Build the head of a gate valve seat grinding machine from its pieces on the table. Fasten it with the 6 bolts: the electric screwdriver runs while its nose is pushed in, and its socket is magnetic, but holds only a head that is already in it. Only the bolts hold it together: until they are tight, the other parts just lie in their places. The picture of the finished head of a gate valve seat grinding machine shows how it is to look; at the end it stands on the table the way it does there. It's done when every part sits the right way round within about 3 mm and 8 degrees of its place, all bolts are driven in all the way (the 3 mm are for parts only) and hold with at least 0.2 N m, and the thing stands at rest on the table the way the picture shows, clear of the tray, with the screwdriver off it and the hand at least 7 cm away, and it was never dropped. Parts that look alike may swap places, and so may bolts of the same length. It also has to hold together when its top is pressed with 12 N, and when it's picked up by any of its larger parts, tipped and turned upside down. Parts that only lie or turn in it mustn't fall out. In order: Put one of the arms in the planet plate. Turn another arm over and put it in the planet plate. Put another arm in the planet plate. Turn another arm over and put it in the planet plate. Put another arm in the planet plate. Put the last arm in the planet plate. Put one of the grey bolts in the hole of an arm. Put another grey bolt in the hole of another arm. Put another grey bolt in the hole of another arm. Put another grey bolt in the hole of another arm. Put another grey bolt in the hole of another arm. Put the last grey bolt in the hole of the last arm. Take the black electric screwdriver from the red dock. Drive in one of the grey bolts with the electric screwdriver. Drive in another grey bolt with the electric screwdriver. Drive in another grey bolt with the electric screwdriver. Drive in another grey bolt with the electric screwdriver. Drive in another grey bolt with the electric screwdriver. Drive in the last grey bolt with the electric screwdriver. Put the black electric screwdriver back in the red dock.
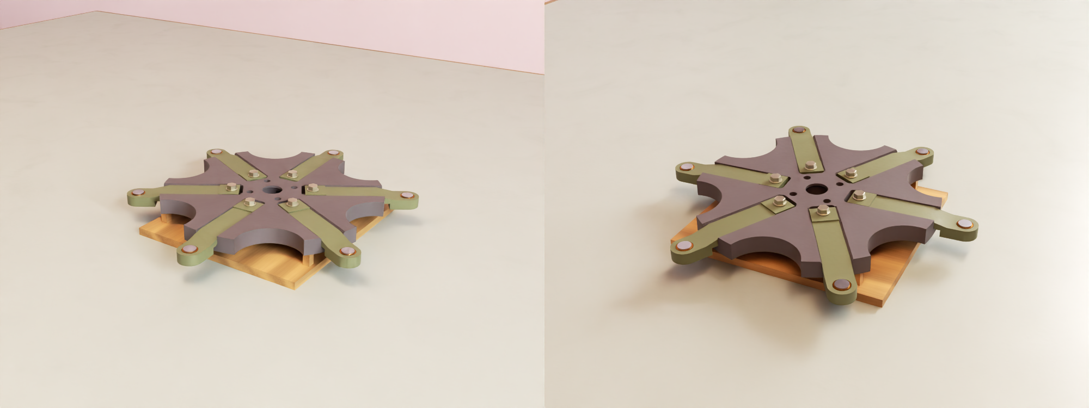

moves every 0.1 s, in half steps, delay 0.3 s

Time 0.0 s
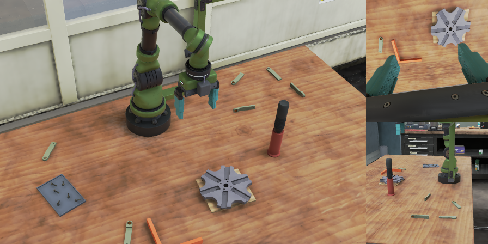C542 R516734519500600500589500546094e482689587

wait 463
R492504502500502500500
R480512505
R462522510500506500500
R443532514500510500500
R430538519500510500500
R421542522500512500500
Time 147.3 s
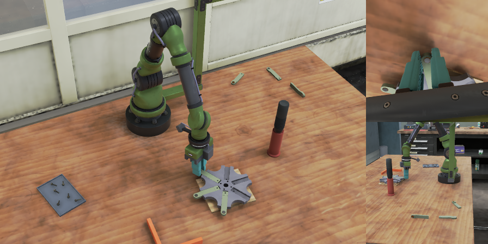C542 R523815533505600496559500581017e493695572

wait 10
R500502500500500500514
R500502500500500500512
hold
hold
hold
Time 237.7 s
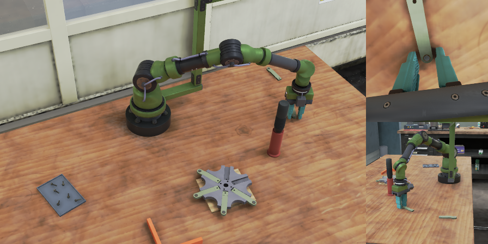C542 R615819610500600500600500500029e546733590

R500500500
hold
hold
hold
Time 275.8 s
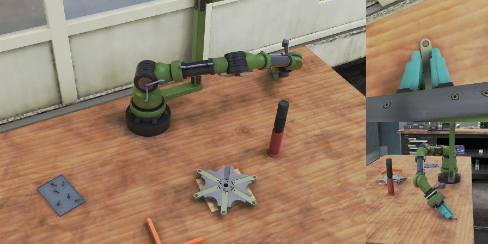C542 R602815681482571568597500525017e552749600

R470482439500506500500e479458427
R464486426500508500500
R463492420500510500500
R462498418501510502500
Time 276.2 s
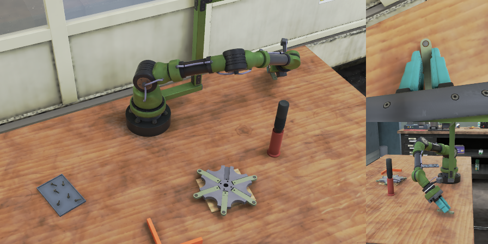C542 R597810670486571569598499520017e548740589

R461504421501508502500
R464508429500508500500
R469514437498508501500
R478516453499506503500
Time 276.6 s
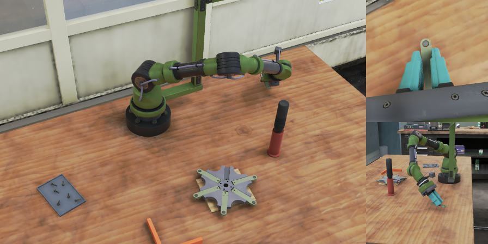C542 R588810652491571570599499513017e541732572

R486516467
R490514478500502500500
R494514485
R498516492
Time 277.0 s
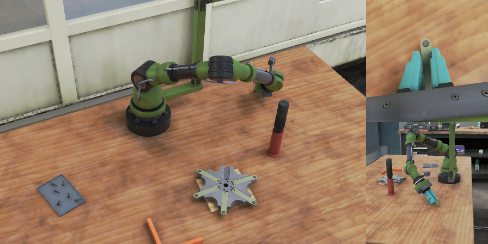C542 R584813644493571570600500509017e535730564

R499516498500500500517
R500510500
hold
R500502500
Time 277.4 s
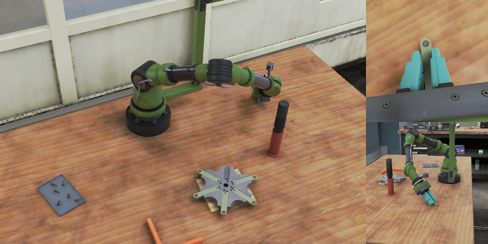C542 R583816642494571570600500508017e535732562

hold
hold
hold
R500492500
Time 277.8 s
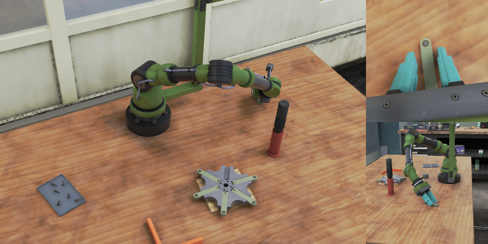C542 R583817642494571570600500508034e536732562

R500480500
R500466500e489484497
R500456500
R500462500
R499472503
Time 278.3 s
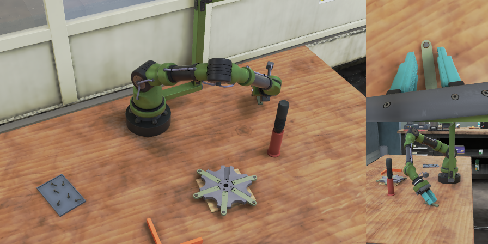C542 R583813642494571570600500508034e534730562

R500486500
hold
hold
R500500500
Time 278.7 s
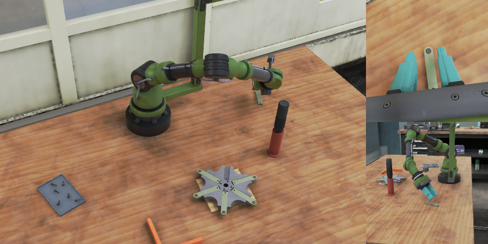C542 R583806642494571570600500508034e532726563

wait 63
R499500503496500500516
R500500504487500498500
R500500507476500498500
R499500510461500497500
R501500513450502497500
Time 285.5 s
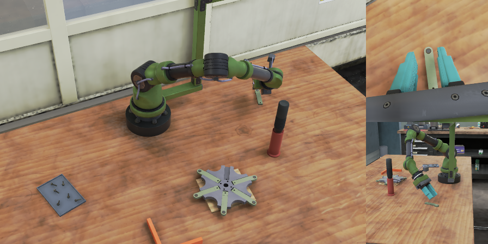C542 R583806642495574567600500508042e532724565

R499498514445502497500
R499496514444500495500
R499498514444500495500e496484594
R501500513451502496500e505502569
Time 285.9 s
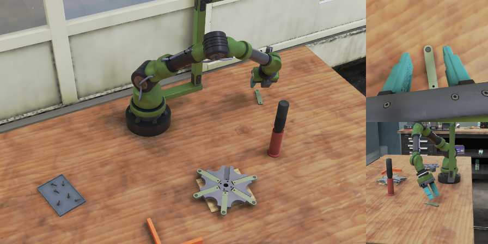C542 R583807644496590543600500508050e531712586

R502504511463502496500e511510547
R500510507477500497500
R499514503490500499500e511512507
R500512500
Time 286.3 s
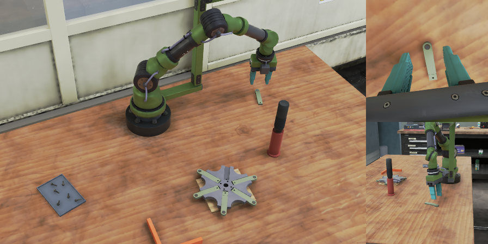C542 R583806647500600507600500507050e531711602

hold
hold
hold
hold
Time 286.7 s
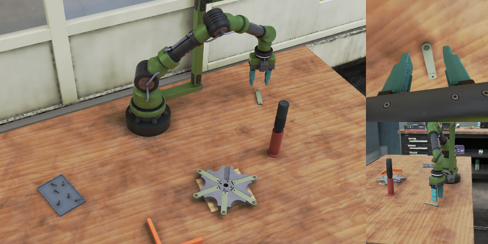C542 R583808648501600500600499507050e533713603

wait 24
R500500500500500500479
R500508500
R499518498e510512494
R499526498e516518488
R500530500e520522486
R498530501
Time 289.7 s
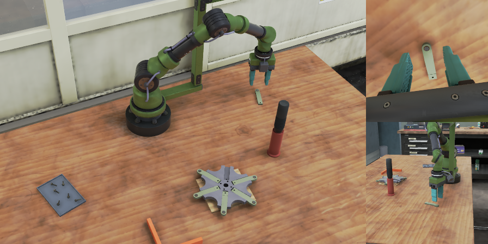C542 R583810648501600500600499507050e533714602

R499526498e516520491
R500522500
R500520500e513518490
R500512500
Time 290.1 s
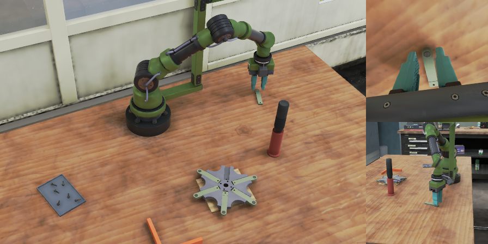C542 R583816648500600500600500507029e537718600

hold
R500500500
R500500500500500500471
hold
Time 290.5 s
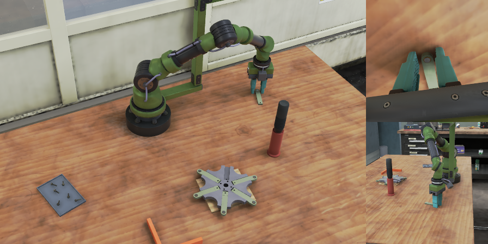C542 R583819648501600500600499507029e539720599

hold
hold
hold
hold
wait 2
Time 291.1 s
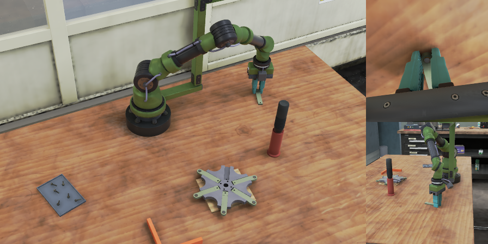C542 R583819648500600500600500507017e539720599

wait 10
R500498500
R500486500e501500490
R498474497e498498480
R495466487
R491466473
R484468452498502501500
R477470435498504501500
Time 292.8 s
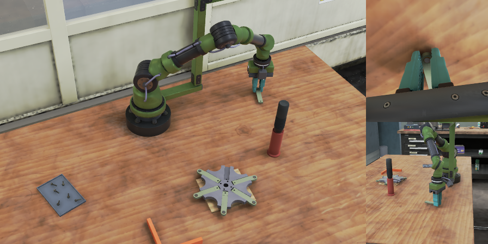C542 R583815647501600500600499507017e538719595

R473470421500504500500
R472472415500506500500
R470476411
R469480409499504503500
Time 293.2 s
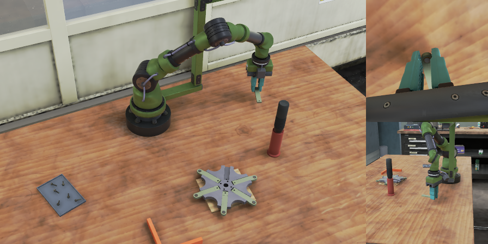C542 R579809636501600500600499505017e529710587

R468486408499504503500
R469490409500506500500
R470494411500506500500
R472496410498504501500
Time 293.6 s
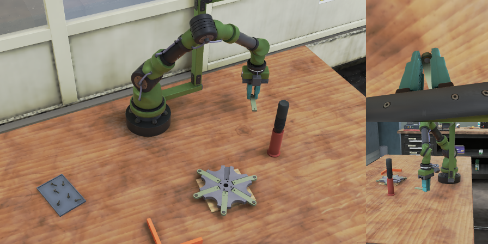C542 R572804616500600500600500502017e517703578

R471496408498504501500
R469496409500504500500
R469498409500506500500
R469500409e462494478
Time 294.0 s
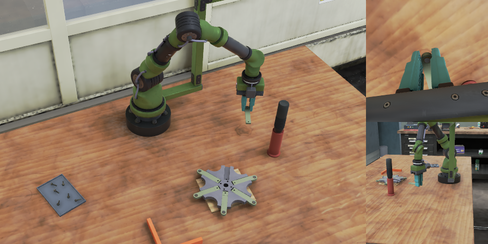C542 R566803597500600500600500498017e506699573

R469500409498504501500
R469502409498504501500
R468502408498506501500
R469502409500506500500
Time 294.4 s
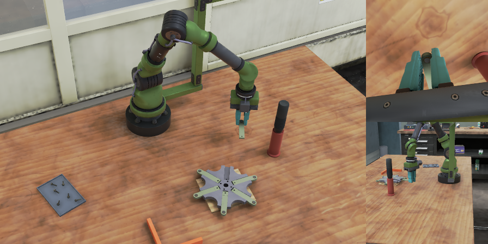C542 R558802575500600500600500494017e496697569

R472502415500504500500
R474504423500504500500
R479504439
R484506456498502501500e489508481
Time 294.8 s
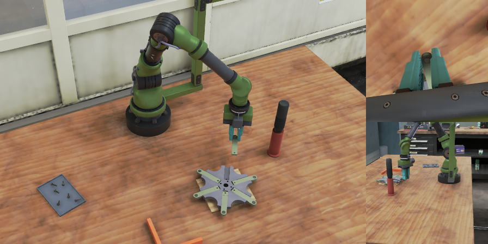C542 R552803558500600500600500491017e491697565

R492506474
R498506488
hold
R500502500
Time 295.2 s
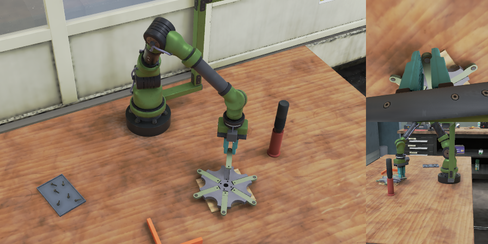C542 R548804546500600500599500489017e488699561

hold
hold
hold
hold
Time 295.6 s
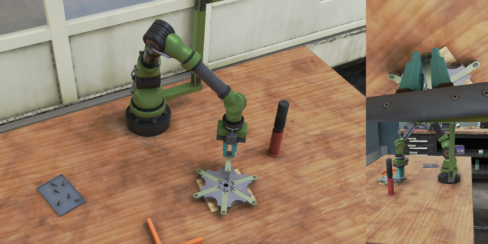C542 R548805545500600500599500489017e488699560

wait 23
R500500500
R500504500
R498510501
R498512501
R500512500
R500510500
R498510501
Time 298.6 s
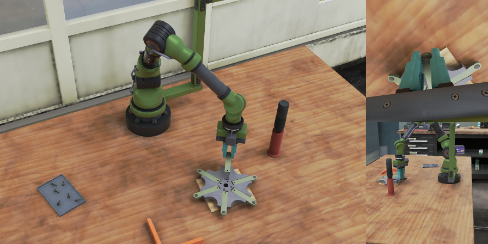C542 R547807545500600500599500489017e489700560

R498510501
R501512502
R501512502
R500510500
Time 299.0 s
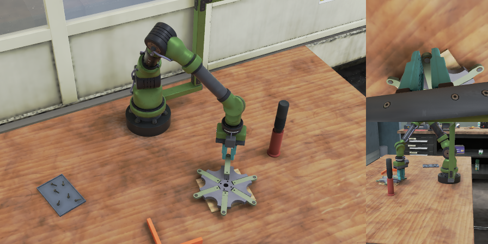C542 R547809545500600500599500489017e490701559

R500508500
R500508500
R500508500
R500506500
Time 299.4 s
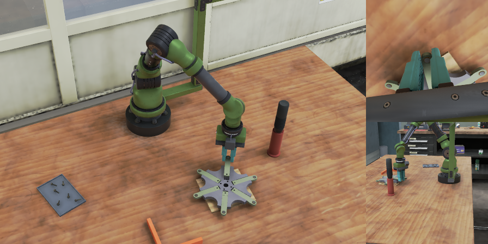C542 R547812545500600500599500489017e491702557

R502504499
R502502499
R500502500
R497504499497500499500
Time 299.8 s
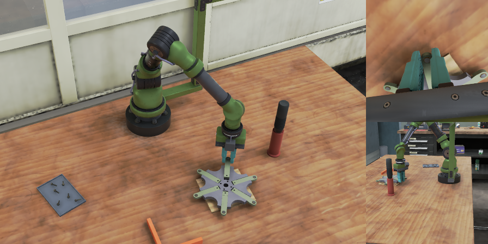C542 R547813545500600500599500489017e492702557

R499506498496500500500
R500506496494500501500
R500506496
R499506494496500500500
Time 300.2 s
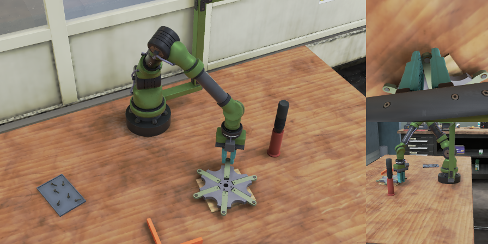C542 R547814545500600498599500489017e492702557

R500506496
R501504497
hold
hold
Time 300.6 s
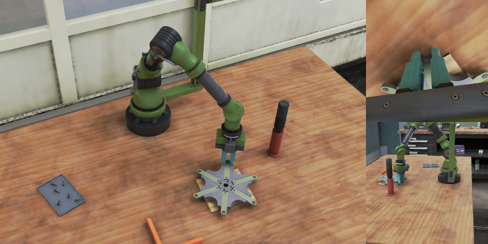C542 R547815544500600495599500489017e494702557

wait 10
R500504500500500500514
R500504500500500500512
hold
hold
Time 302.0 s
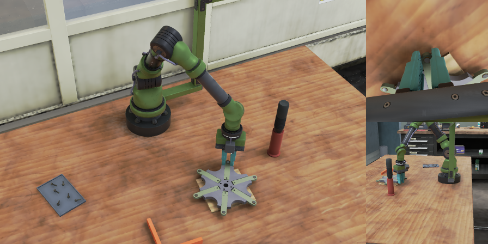C542 R547815544500600494599500489017e494702558

hold
hold
hold
hold
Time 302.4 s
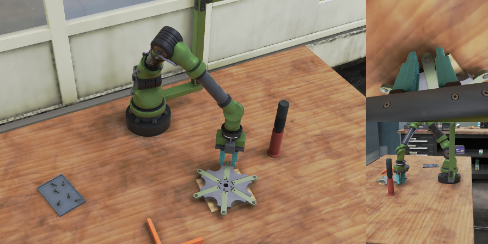C542 R547816544500600494599500489029e494703557

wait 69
R500498500
R500488500
R500476500
R492468498500504500500
R482464497502512499500
R462466494502522499500
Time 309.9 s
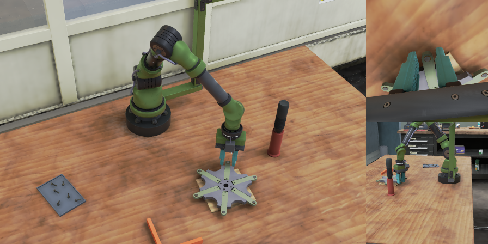C542 R547813544500600494599500489029e493701559

R444472491502534499500
R426476487502544499500e455472546
R414476487501552497500
R407476486499554498500
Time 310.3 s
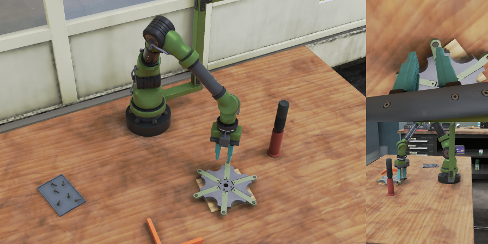C542 R540806542500600495596499473029e486696566

R406480485502556499500
R405484483502556499500
R403486484502556499500
R401488485502556499500
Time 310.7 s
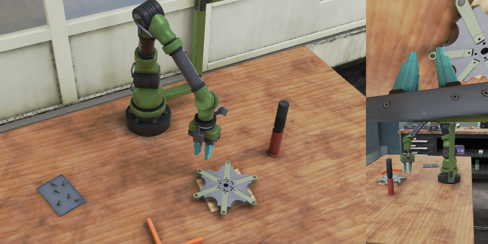C542 R520801539500600496578497437029e478690580

R401492485502556499500
R403494484500556500500
R403496484500556500500
R401498483500556500500
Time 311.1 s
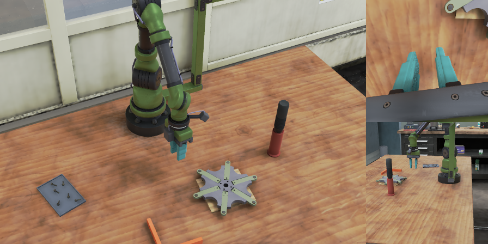C542 R499798536500600497545497411029e477688591

R401498483502556499500
R402500482502554499500
R404502481500554500500
R404504481501556502500
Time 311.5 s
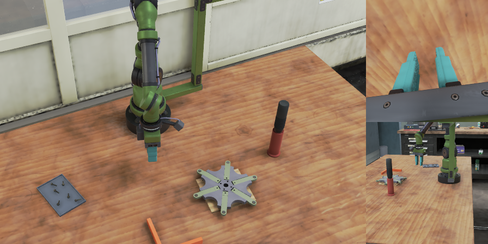C542 R478798532500600497504497400029e475688591

R402504482503556501486e479506468
R403506484500556500500
R405508483500556500500
R401510485501556502500e475514457
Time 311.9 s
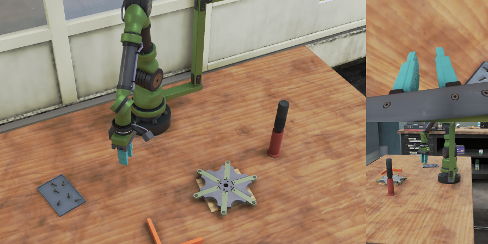C542 R457798529500600499463499407029e470689586

R403512484501554502500
R405514483500554500500
R403516484500556500500e470524448
R411516486500552500500
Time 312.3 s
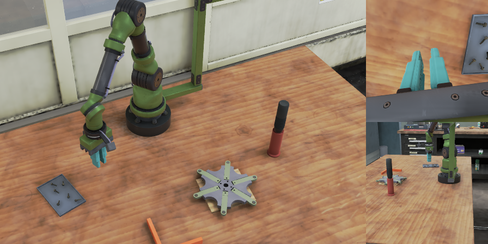C542 R436800525500600499429499430015e465692577

R423514486501546502500
R437514490501536502500e482524460
R454514492500526500500
R474514494500516500500
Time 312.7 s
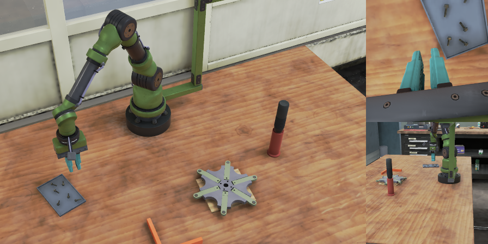C542 R417804522500600500407500463015e458697566

R489514497
R497510499
hold
hold
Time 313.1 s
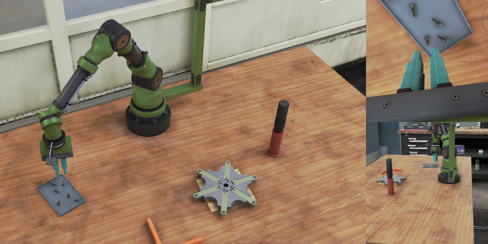C542 R410807521500600500403500476015e455701561

hold
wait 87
R500504496501500502503
R502514487504500502500
R505524481508502502500
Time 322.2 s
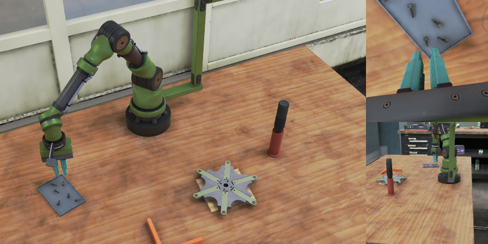C542 R410807521500600500403500475015e455701561

R507530475510502501500
R504532475508500502496
R503528482505500501500
R502520492503500501500
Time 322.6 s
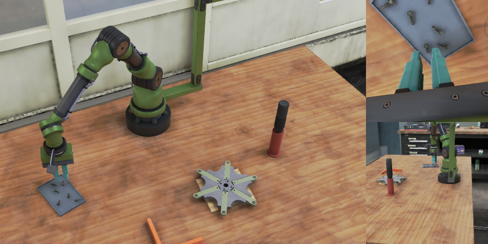C542 R411812517499600505403500476018e455705555

R501516497501500502506
R500514500
R500512500500500500500
R500510500
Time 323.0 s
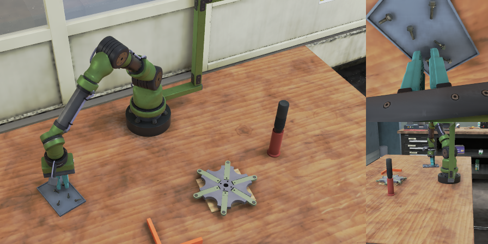C542 R411817515498600508403500476014e455708550

hold
hold
R501502502500500500486
hold
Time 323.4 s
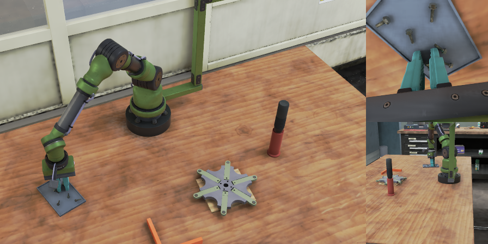C542 R411818515498600508403500476014e454709550

hold
hold
hold
hold
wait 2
